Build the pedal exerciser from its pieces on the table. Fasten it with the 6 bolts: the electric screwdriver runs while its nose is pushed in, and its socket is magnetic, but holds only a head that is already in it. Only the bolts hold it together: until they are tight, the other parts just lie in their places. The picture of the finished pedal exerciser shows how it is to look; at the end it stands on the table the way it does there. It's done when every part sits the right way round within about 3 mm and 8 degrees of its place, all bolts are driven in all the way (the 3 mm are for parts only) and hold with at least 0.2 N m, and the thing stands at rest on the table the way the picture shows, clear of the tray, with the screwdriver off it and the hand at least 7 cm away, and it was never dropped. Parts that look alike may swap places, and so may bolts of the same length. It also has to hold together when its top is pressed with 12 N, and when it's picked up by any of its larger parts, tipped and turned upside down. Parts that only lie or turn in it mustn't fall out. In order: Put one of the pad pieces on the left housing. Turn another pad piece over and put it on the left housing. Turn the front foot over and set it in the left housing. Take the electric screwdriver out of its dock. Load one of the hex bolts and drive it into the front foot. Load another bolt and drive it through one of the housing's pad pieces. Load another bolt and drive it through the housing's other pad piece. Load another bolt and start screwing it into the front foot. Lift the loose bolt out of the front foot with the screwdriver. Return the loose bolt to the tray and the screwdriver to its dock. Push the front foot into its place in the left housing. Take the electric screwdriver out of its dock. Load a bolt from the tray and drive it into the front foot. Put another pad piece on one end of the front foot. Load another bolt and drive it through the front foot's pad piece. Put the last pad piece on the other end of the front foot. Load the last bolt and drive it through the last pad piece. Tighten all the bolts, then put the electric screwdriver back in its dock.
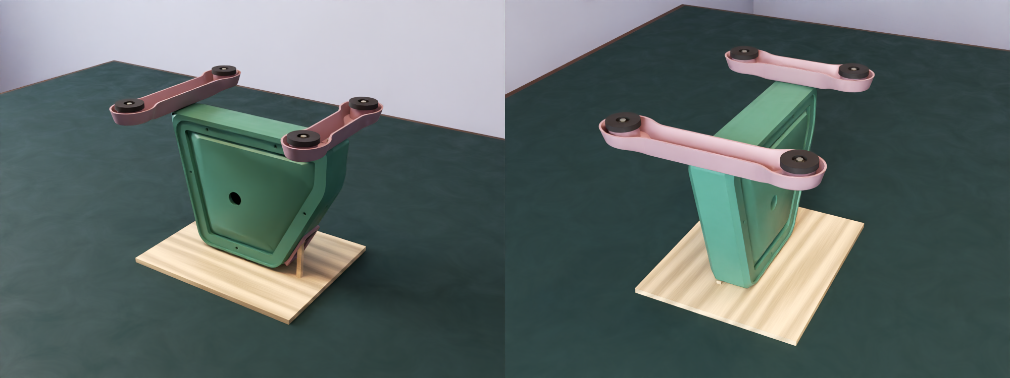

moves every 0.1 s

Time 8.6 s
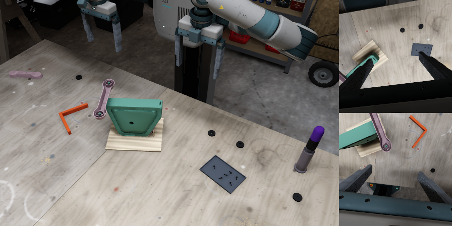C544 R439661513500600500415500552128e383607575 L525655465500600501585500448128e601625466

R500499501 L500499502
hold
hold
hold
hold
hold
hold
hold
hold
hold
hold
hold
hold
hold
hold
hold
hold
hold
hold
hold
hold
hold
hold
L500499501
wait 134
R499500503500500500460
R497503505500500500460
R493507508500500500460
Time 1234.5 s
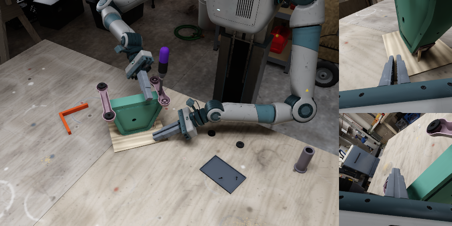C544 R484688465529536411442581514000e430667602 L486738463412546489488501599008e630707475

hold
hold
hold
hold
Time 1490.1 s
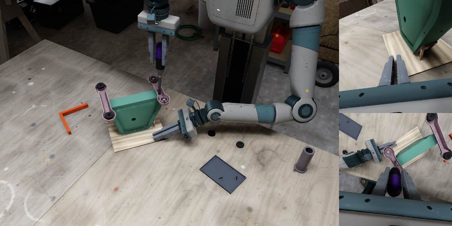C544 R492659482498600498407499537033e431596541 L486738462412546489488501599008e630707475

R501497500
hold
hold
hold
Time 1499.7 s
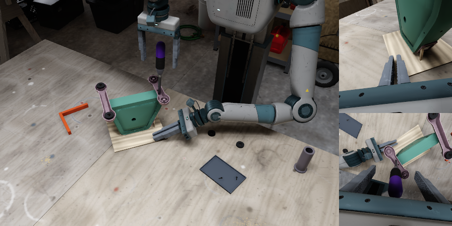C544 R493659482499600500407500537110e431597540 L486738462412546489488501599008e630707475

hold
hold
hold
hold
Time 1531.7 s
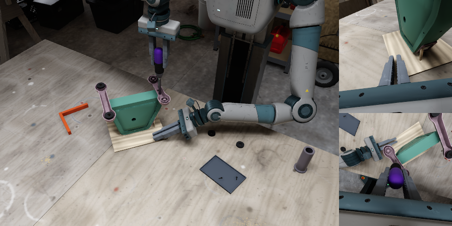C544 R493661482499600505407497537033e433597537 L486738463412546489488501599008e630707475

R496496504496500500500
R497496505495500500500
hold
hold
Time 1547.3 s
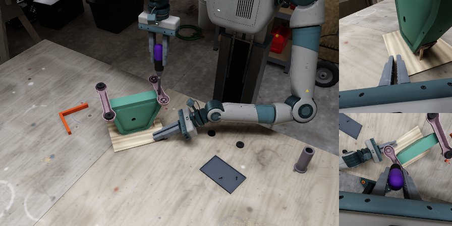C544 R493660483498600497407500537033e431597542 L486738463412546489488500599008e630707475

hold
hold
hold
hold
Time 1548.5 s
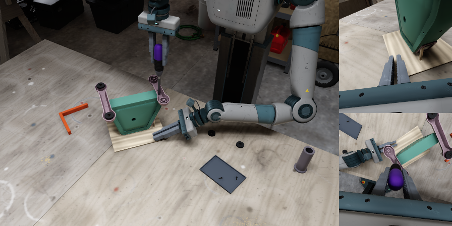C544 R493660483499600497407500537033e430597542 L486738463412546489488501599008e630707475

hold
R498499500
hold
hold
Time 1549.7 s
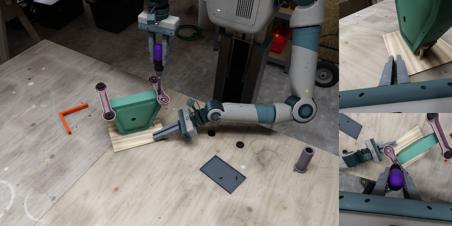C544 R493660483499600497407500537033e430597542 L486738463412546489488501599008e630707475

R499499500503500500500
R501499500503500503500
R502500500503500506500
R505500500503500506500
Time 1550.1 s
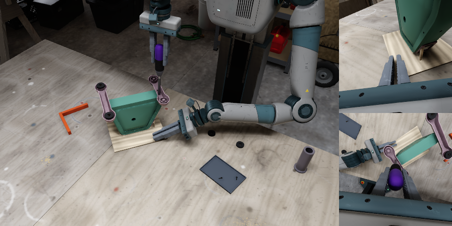C544 R493660483497600497407498537033e431596541 L486738463412546489488501599008e630707475

R506502501e511491485
R504505501
R502507501
R501510500
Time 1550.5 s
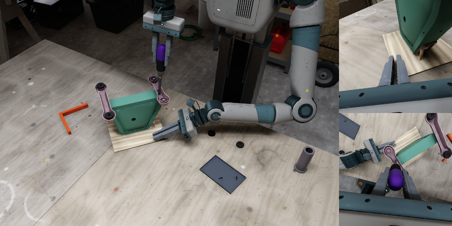C544 R494660484493600497407495537032e433595538 L486738463412546489488501599008e630707475

R500510500
R500509499
hold
hold
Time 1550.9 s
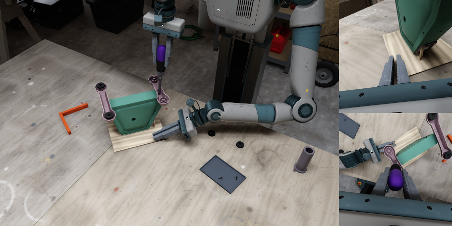C544 R494661484493600497407495536033e433595538 L486738463412546489488501599008e630707475

hold
hold
hold
R498502500503502499500
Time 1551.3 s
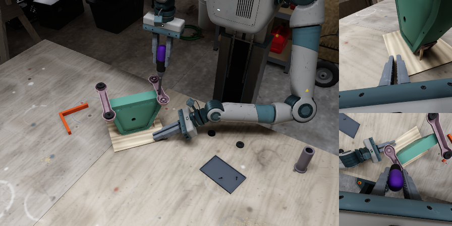C544 R495661484493600498407494536033e433595538 L486738463412546489488501599008e630707475

R495498500502502497500
R493496500502502495500
R492497500502501494500
R493499500
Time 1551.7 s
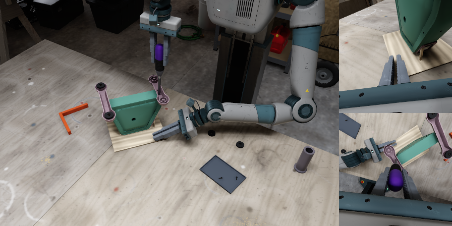C544 R493660484498600498407498537033e431596540 L486738463412546489488501599008e630707475

hold
hold
hold
hold
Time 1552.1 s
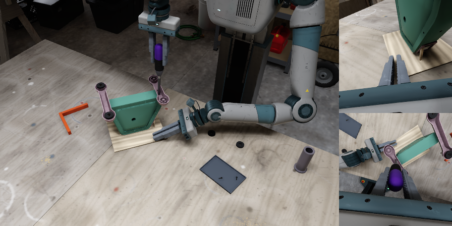C544 R493660484498600498407499537033e431596541 L486738463412546489488501599008e630707475

hold
hold
hold
hold
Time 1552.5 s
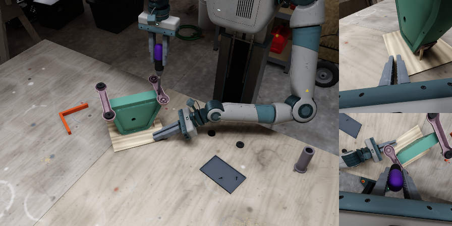C544 R493660484498600498407499537033e431596541 L486738463412546489488501599008e630707475

hold
hold
hold
hold
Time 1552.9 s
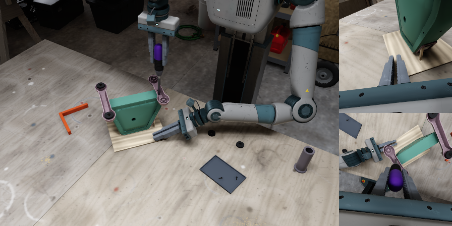C544 R493660484499600498407500537033e431597542 L486738463412546489488501599008e630707475

hold
hold
hold
hold
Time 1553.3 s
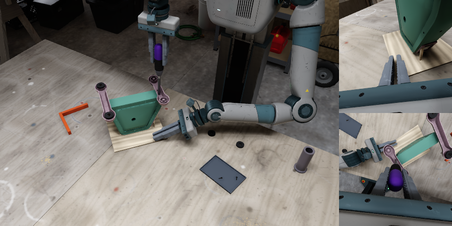C544 R492660484499600498407500537033e431597542 L486738463412546489488501599008e630707475

R498500499
R498499499
R498500499
hold
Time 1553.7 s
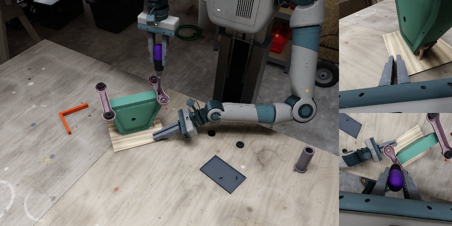C544 R492660484499600499407500537033e431597542 L486738463412546489488501599008e630707475

hold
hold
hold
hold
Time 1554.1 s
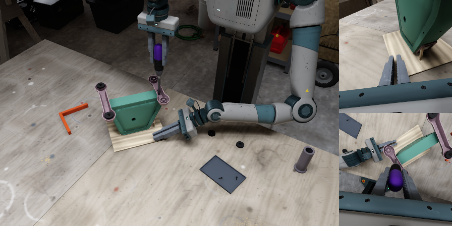C544 R492660484499600498407500537033e431597542 L486738463412546489488501599008e630707475

R499500500
hold
hold
hold
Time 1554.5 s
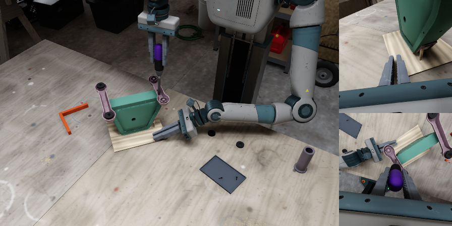C544 R493660484499600498407500537033e431597542 L486738463412546489488501599008e630707475

R500500499503500502500
R501500498504500505500
R504500497505500507500
R505500497
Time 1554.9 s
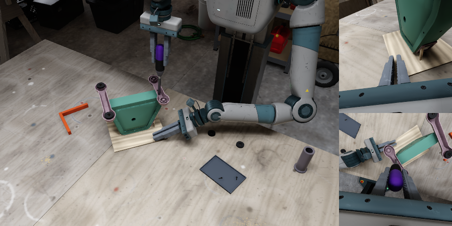C544 R493660483497600499407497537033e432596539 L486738463412546489488501599008e630707475

R504503498
R502506500
R500509501
R500510501
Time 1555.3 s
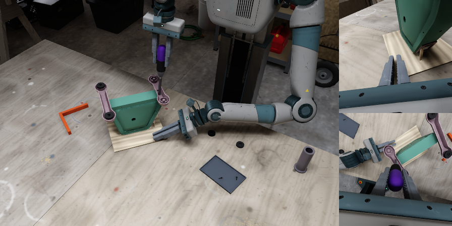C544 R495661483493600500407494537033e434595537 L486738463412546489488501599008e630707475

hold
hold
hold
R499507499
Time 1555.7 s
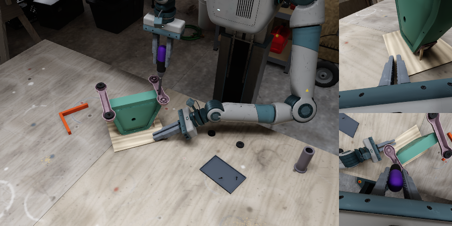C544 R495661483493600501407493537033e434596536 L486738463412546489488501599008e630707475

hold
hold
R497503500502500499500
R495499500501500497500
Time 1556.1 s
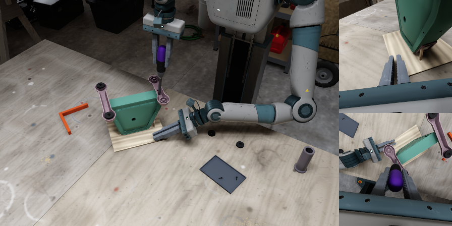C544 R494661483494600500407494537033e434596536 L486738463412546489488501599008e630707475

R493496501500500496500
R492496501500500495500
R493497501500500496500
hold
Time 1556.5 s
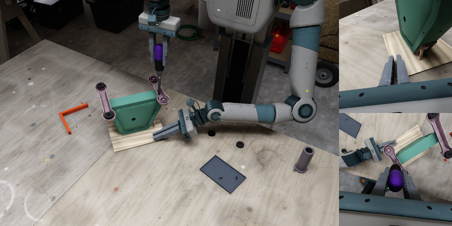C544 R493660483498600499407499537033e431597541 L486738463412546489488501599008e630707475

hold
hold
hold
hold
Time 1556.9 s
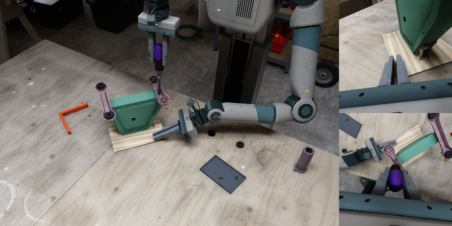C544 R493660483499600499407499537033e431597541 L486738463412546489488501599008e630707475

hold
hold
hold
hold
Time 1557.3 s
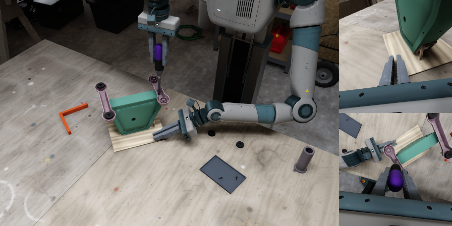C544 R493660483499600499407499537033e431597541 L486738463412546489488501599008e630707475

hold
hold
R498499499
hold
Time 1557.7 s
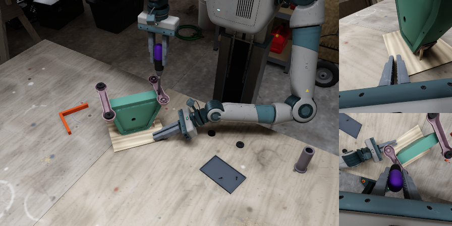C544 R492660483499600498407500537033e431597541 L486738463412546489488501599008e630707475

hold
hold
hold
hold
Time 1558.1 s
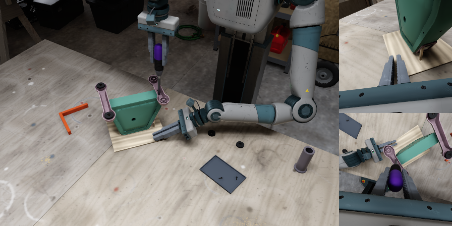C544 R492660483499600498407500537033e431597542 L486738463412546489488501599008e630707475

hold
hold
hold
hold
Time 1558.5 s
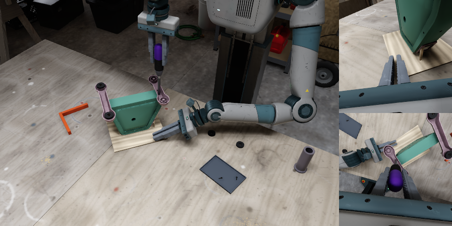C544 R492660483499600498407500537033e431597541 L486738463412546489488501599008e630707475

hold
hold
hold
R498499500
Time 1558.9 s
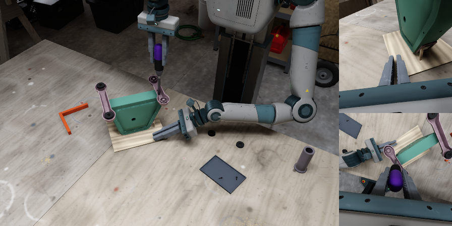C544 R492660483499600498407500537033e431597542 L486738463412546489488501599008e630707475

hold
hold
hold
hold
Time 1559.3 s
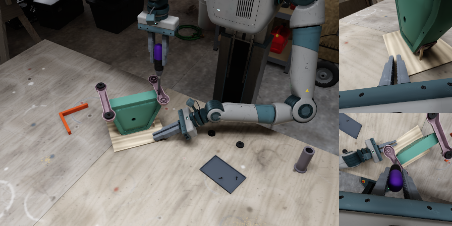C544 R492660483499600498407500537033e430597542 L486738463412546489488501599008e630707475

R500499500503500502500
R502500500504500506500
R505500500504500507500
R506501500
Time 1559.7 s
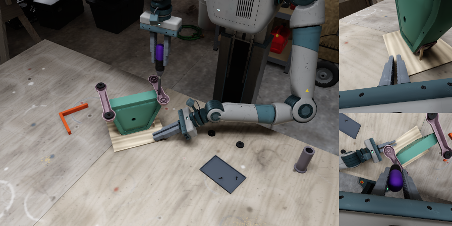C544 R493660483496600498407497537033e432596540 L486738463412546489488501599008e630707475

R505503501e510493487
R503505501
R501508501
R500509500
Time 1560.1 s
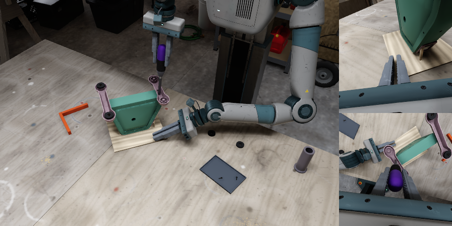C544 R494660483493600498407494537033e433595538 L486738463412546489488501599008e630707475

R500509500
hold
R500507499
hold
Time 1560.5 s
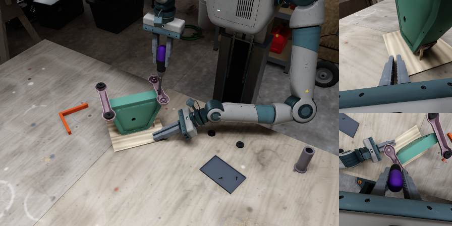C544 R495661483493600500407494537033e434595537 L486738463412546489488501599008e630707475

hold
hold
R498504500501500499500
R497499501501500497500
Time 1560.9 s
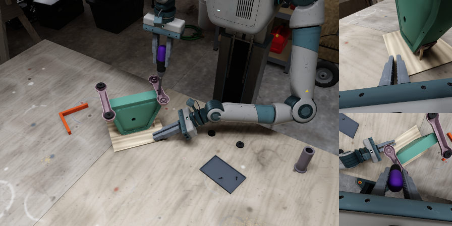C544 R495661483493600500407494537033e434595537 L486738463412546489488501599008e630708475

R494497501501500495500
R492496501501500494500
hold
R495499501
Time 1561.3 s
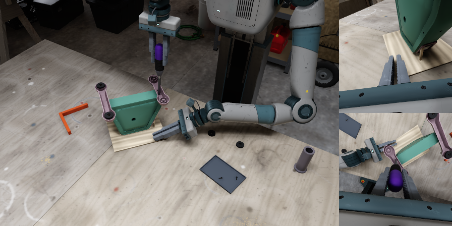C544 R493660483498600499407499537033e431596541 L486738463412546489488501599008e630708475

hold
hold
hold
hold
